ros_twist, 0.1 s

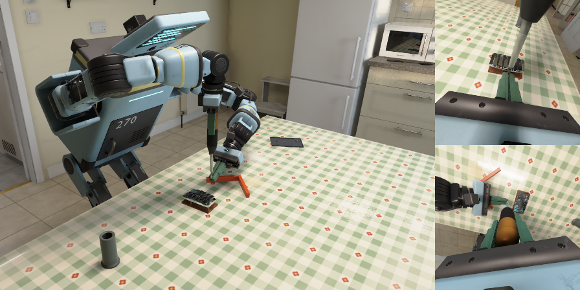R 491 -20 1011, 0 0 -100, 50 -87 0, 34. L 491 -7 826, 6 -87 -48, -100 -6 0, 2. Base. Camera 1109 -866 1429, -52 74 -41, 81 59 3

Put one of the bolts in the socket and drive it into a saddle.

right_twist: {linear: {x: 0.000, y: 0.000, z: 0.000}, angular: {x: 0.00, y: 0.00, z: 0.00}}
right_gripper: {position: 0.000}
left_twist: {linear: {x: 0.000, y: 0.000, z: 0.007}, angular: {x: 0.00, y: 0.00, z: 0.00}}
left_gripper: {position: 0.000}
cmd_vel: {linear: {x: 0.000, y: 0.000}, angular: {z: 0.00}}
